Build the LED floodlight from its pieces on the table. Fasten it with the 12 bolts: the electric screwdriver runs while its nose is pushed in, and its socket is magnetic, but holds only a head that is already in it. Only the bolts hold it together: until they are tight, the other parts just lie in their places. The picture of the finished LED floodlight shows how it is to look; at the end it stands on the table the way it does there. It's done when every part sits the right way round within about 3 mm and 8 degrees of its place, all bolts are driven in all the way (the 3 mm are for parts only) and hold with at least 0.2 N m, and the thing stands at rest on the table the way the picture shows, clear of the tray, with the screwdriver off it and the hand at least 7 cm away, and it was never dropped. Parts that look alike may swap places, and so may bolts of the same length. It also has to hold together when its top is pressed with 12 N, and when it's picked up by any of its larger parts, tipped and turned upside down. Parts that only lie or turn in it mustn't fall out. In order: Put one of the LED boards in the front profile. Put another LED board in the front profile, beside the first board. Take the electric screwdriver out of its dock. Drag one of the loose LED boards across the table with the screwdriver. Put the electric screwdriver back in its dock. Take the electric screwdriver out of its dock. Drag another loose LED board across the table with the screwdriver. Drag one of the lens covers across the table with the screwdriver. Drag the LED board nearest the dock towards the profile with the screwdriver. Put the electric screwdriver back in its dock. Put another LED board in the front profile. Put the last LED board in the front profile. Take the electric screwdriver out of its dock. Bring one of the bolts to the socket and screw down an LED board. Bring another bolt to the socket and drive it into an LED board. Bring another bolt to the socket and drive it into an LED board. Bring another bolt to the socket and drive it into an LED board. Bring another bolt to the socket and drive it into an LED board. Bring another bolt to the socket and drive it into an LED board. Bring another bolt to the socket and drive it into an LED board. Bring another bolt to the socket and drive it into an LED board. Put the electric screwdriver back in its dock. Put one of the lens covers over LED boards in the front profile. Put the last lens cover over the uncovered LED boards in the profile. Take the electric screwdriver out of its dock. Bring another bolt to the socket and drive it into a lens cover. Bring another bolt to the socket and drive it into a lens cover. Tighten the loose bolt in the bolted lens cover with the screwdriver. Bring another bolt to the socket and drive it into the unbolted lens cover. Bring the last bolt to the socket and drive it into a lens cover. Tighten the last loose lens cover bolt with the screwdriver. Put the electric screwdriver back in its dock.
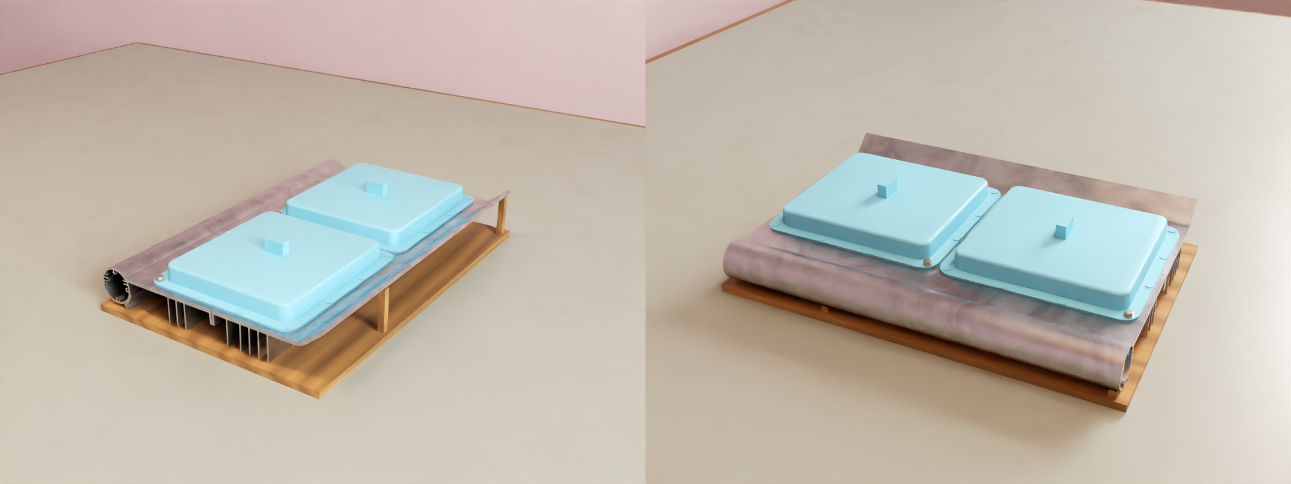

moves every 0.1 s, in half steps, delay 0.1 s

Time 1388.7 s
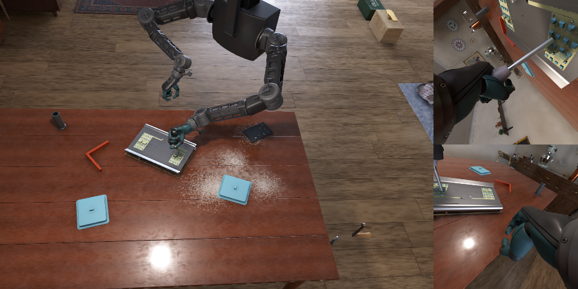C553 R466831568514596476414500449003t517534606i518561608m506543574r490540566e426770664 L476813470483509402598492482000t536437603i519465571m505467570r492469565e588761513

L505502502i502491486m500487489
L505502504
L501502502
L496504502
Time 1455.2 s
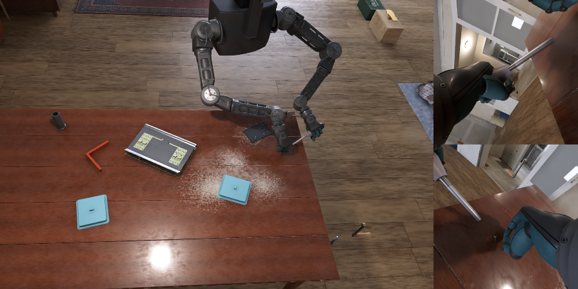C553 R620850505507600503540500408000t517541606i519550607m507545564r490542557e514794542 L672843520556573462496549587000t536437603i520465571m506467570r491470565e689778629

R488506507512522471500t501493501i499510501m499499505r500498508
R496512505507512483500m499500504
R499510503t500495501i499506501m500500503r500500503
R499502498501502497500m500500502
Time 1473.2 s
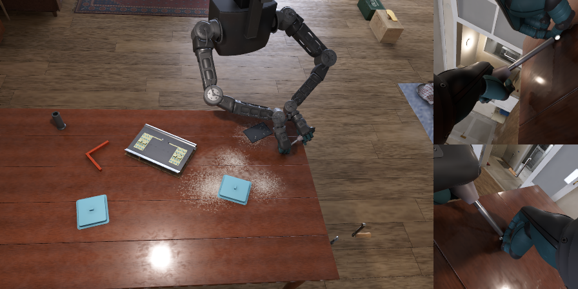C553 R622856505500600500545500411000t517542606i519551607m507545563r490543556e522794543 L660848516558573464492550586000t536437603i520465571m505467571r491470565e682784620

L508492507
L513490507i501491486
L515488508
L519486510
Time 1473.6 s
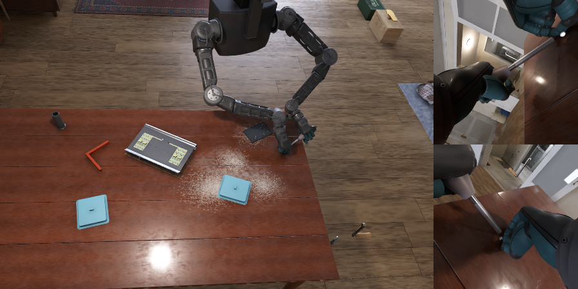C553 R622856505500600500545500411000t517542606i519551607m507545563r490543556e522794543 L662846518558573464492550586000t536437603i520465571m505467571r491470565e684783622

L517486511
L510490506
hold
hold
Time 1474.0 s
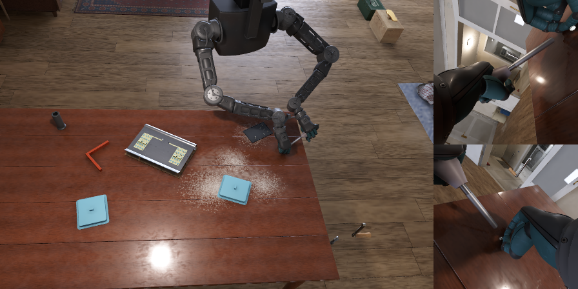C553 R622856505500600500545500411000t517542606i519551607m507545563r490543556e522794543 L665844519558573464492550586000t536437603i520465571m505467571r491470565e686781624

hold
hold
hold
hold
hold
Lm500487489
hold
hold
hold
hold
hold
hold
hold
hold
Li502491486
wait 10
Li501491486
hold
hold
hold
hold
hold
R497504499 L498504501500502500500
R491504496 L491512500500504500500
R490504494 L487518498501504502500
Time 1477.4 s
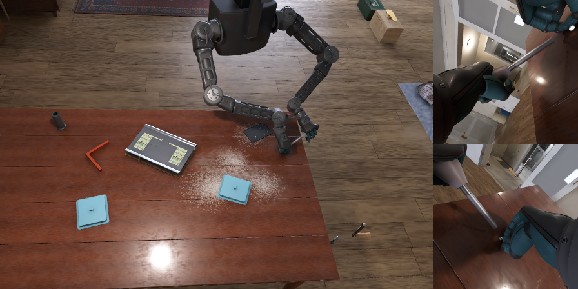C553 R622856505500600500545500411000t517542606i519551607m507545563r490543556e522794543 L665845519558572463493550586000t536437603i520465571m506467571r491470565e686782624

L485518497501504502500e495502491
Re498494496 L490514499500504500500
L497506499
hold
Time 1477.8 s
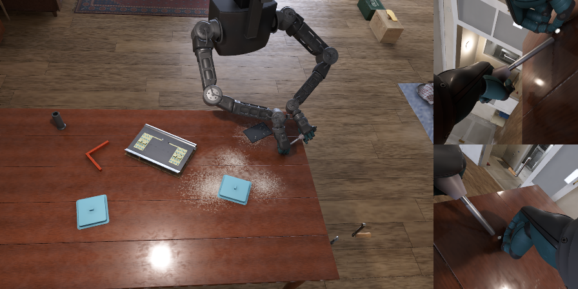C553 R621856504500600500545500411000t517542606i519551607m507545563r490543556e521793542 L662848519557572461495550586000t536437603i520465571m506467571r491470565e684783623

hold
hold
hold
hold
hold
hold
hold
Li502491486
hold
hold
hold
hold
hold
hold
hold
hold
hold
Li501491486
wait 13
R495500498 L503496501m499487489
R489492497 L514490501
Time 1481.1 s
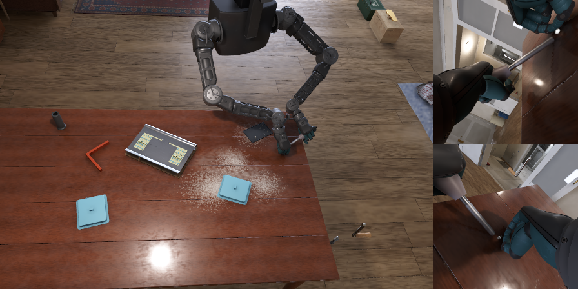C553 R621856504500600500545500411000t517542606i519551607m507545563r490543556e520793542 L662849519557573461495550586000t536437603i520465571m505467571r491470565e684783623

R489486497 L527482504
R496488497 L534478504
L534478504
L530478504
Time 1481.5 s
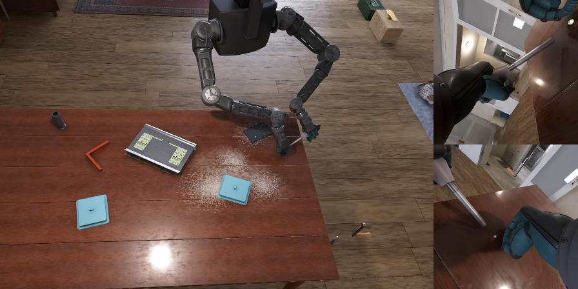C553 R620854504500600500545500411000t517542606i519551607m507545563r490543556e519793541 L669845520557572461495550586000t536437603i519465571m505467571r491469565e688780626

L522482502501500502500m500487489
L512492501
L504498500
hold
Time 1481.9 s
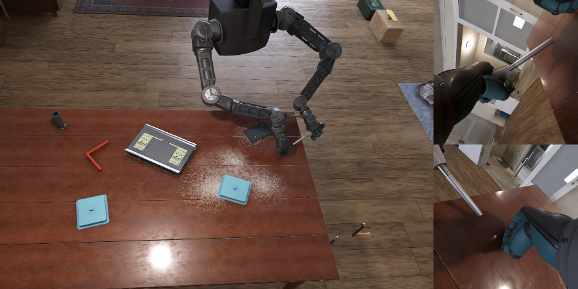C553 R620854504500600500545500411000t517542606i519551607m507545563r490543556e519793541 L672843520557573462495550587000t536437603i519465571m505467571r491469565e689778628

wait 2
L500498500i502491486
Rt504520485r500500499
R501490502502496499500t503517488i504484488m500500499r500501499 Lm500487489
R499474503504494495500t503520486i504482486
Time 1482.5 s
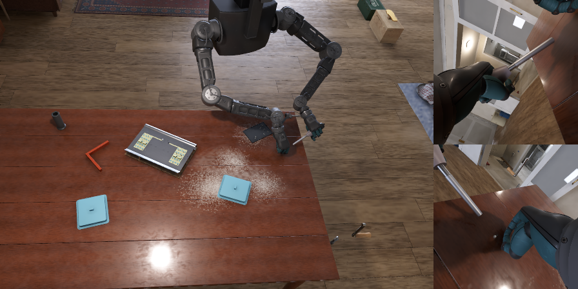C553 R620853504500600501546500411000t517542606i519551607m507545562r490543555e519793541 L672843520557573462495550587000t536437603i520465571m505467571r491470565e689778628

R500472500515480485500t503516488i503485489m499500501r500500501
R500482500525462471500t501505495i501496496m499499506r500497505
R497496495521464468500t500495500i499506500m500499510r500498507
R498508492513478475500t500492501i498509501m500499508r500498509
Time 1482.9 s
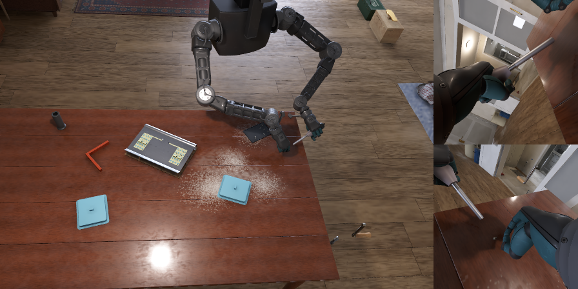C553 R620849504515598515563502422000t517541605i519553606m506544568r490541560e509792539 L672843520557573462495550587000t536437603i520465571m505467571r491470565e689778628

R503510494506490485500t500493501i499508501m500501504r500499506
Rm500500502
R500502500501500497500m500500502
hold
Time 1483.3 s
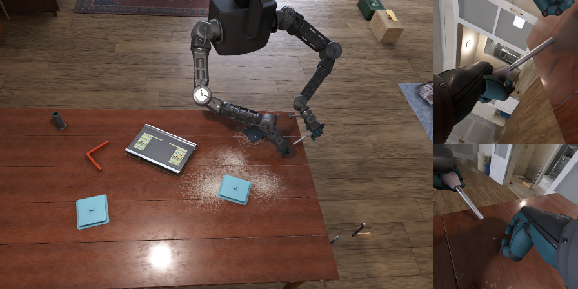C553 R620850504520596518567500425003t517534606i518560608m506544573r490540566e508793540 L672843520557573462495550587000t536437603i520465571m505467571r491470565e689778628

Rm500500501
hold
hold
hold
hold
hold
Li501491486
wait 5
Lm501487489
hold
hold
hold
Lm500487489
hold
hold
R500500500500498500500 Lm499487489
R510504506500490500500
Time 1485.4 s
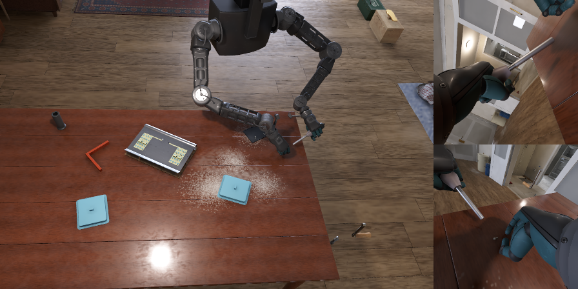C553 R620850504521596518567500425004t517534606i518561608m506544574r490540566e508793540 L672843520557573462495550587000t536437603i520465571m506467570r491470565e689778628

R522510515500478500500
R523516517500476500500
R516518512500484500500e517494498
R507518505500492500500
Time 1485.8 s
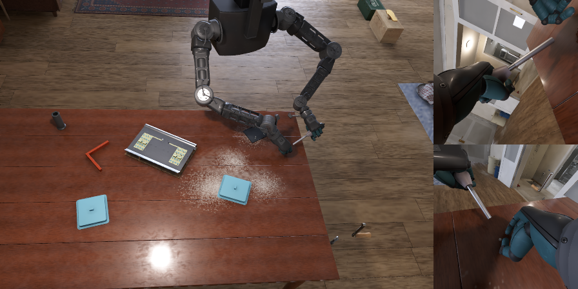C553 R624853507518596521576500435004t517534606i518561608m506544574r490540566e512792540 L672843520557573462495550587000t536437603i519465571m505467570r491469565e689778628

R501518502
R501514502
hold
hold
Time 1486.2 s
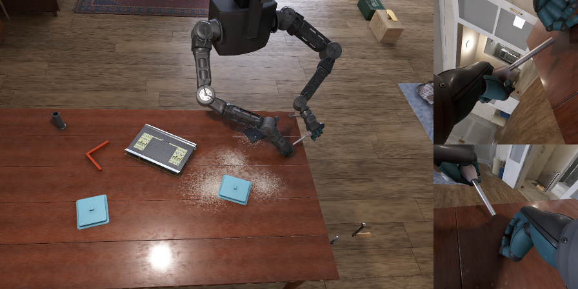C553 R624856507518596521578500437003t517534606i518560607m506544574r490540566e512793540 L672843520557573462495550587000t536437603i519465571m505467570r491469565e689778628

Rt500500501
hold
Ri499500501
hold
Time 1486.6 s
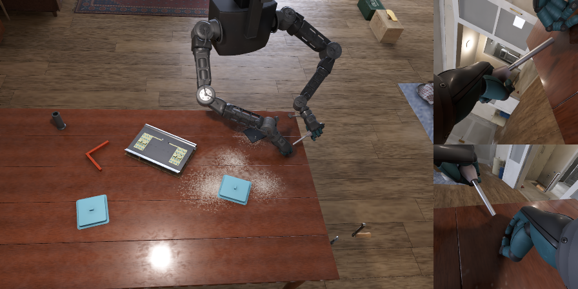C553 R624856507517596521578500437003t517534606i518560607m506544574r490540566e512793540 L672843520557573462495550587000t536437603i519465571m505467570r491469565e689778628

Rt500504501i500495501
Li502491486m500487489
Ri501495500
Rt500502500i501495500
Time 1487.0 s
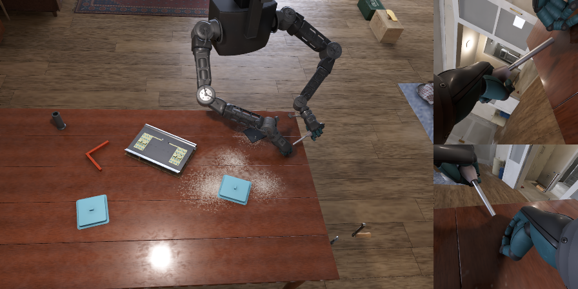C553 R625856507518596521578500437000t517537606i518556608m507544574r490540566e512793540 L672843520557573462495550587000t536437603i520465571m505467570r491470565e689778628

Ri501495500
Rt500502500
Rt500503500
Rt500499500i500499499
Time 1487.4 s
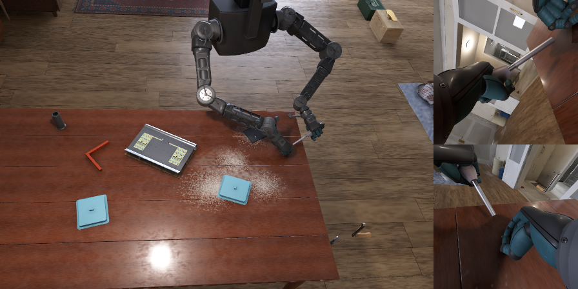C553 R625856507518596521578500437000t518538606i520552608m507544574r490540566e512793540 L672843520557573462495550587000t536437603i520465571m505467570r491470565e689778628

R499502503t500501499i500497498m500500499r500500499
R499498503m500500497r500500497
R498490501t500502499
R500482500m500500497r500500497
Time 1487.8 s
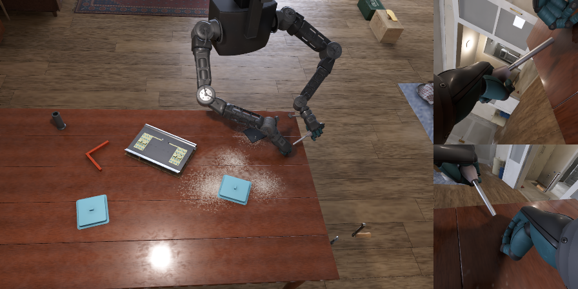C553 R625856508517596522578500437000t518538606i519551608m507544572r490540565e512793540 L672843520557573462495550587000t536437603i520465571m505467570r491470565e689778628

R502478499m500500497r500500497
R502480499m500500497
R499486498m500500497r500501498
hold
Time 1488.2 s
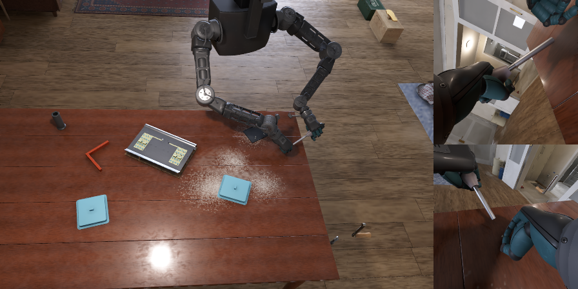C553 R625851507517596521578500437000t518538606i519551608m507544568r490540561e511791539 L672843520557573462495550587000t536437603i520465571m505467570r491470565e689778628

Rr500501499
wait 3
Lr498488487
hold
Li501491486
Ri501497498
hold
hold
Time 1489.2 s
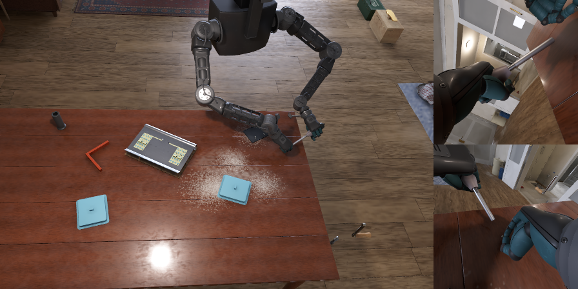C553 R624851507517596521578500437000t518538606i519551608m507544567r490542559e511791539 L672843520557573462495550587000t536437603i519465571m505467570r490470565e689778628

hold
hold
Lr499487487
hold
R502494499500504500500
